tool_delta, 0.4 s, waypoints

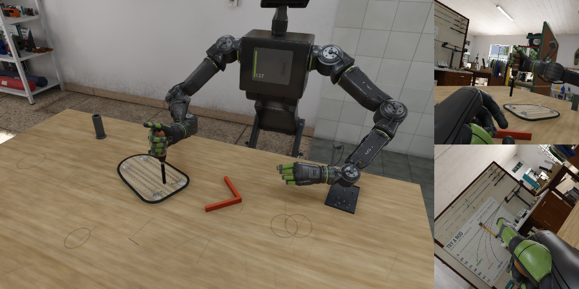R -157 473 734, 23 -8 -97, -97 -13 -22, 0, tips 66 95 80, 21 41 78, 5 35 71, -11 36 73, -29 50 77. L 218 638 840, -73 43 53, 68 52 52, 3, tips 18 -34 107, 18 -60 108, 6 -44 74, -10 -40 66, -22 -39 60. Base. Camera 728, 0 54 84, 100 0 0

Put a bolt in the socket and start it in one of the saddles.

R471503500499497500500t499500501i500500497m500501496r500500496l500500500 L500500500500500500499t500499500i500501500m500500500r500499499l500500500 B500500500
